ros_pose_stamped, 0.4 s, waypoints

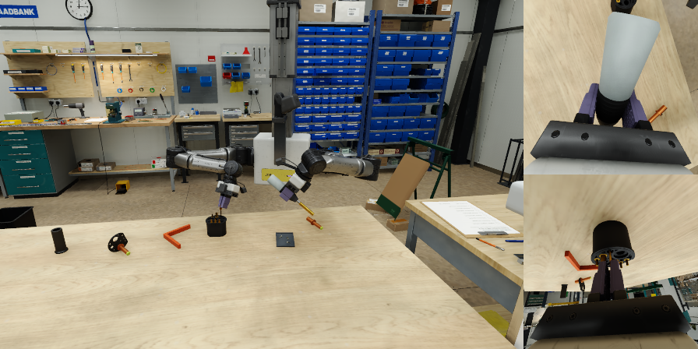R 453 -212 119, 45 -19 -87, 38 92 -1, 4. L 574 92 243, -10 -57 -82, -98 18 0, 37. Base. Camera 1669 213 689, -93 -19 -32, -19 98 -1
right_pose: {position: {x: 0.4534, y: -0.2119, z: 0.1188}, orientation: {x: 0.188, y: 0.949, z: -0.054, w: 0.246}}
right_gripper: {position: 0.0044}
left_pose: {position: {x: 0.5737, y: 0.0922, z: 0.2432}, orientation: {x: 0.612, y: -0.731, z: 0.194, w: 0.230}}
left_gripper: {position: 0.0374}
base: {forward: 0.0000, left: 0.0000, turn_left: 0.000}

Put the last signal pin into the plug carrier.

right_pose: {position: {x: 0.4538, y: -0.2108, z: 0.1149}, orientation: {x: 0.188, y: 0.949, z: -0.054, w: 0.246}}
right_gripper: {position: 0.0000}
left_pose: {position: {x: 0.5741, y: 0.0926, z: 0.2444}, orientation: {x: 0.612, y: -0.731, z: 0.195, w: 0.231}}
left_gripper: {position: 0.0000}
